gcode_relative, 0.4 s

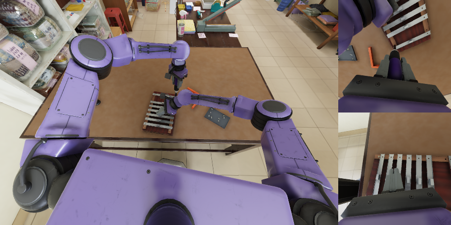R 434 136 74, -18 67 -72, 97 26 0, 1. L 592 56 183, 2 -1 -100, 58 81 0, 31. Base. Camera 115 12 700, 47 9 -88, 19 -98 0

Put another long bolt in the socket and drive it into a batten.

T1 G91 G1 X0.0 Y0.0 Z0.0 A0.0 B0.0 C0.0 S5.6
T2 G91 G1 X-0.1 Y-0.3 Z-1.1 A0.0 B0.0 C0.0 S20.9
